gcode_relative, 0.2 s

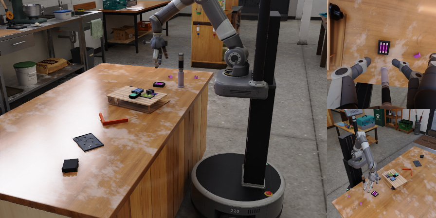R 572 -210 165, 0 0 -100, 0 -100 0, 57, tips 0 -41 176, 30 124 157, 0 39 178, -30 124 157. Base. Camera 26 1873 751, 22 -89 -39, -97 -23 -2

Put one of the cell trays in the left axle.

G91 G1 X4.7 Y11.2 Z0.3 A0.0 B0.0 C1.3 S58.1
M100 (base) 2.7 -0.1 -3.1
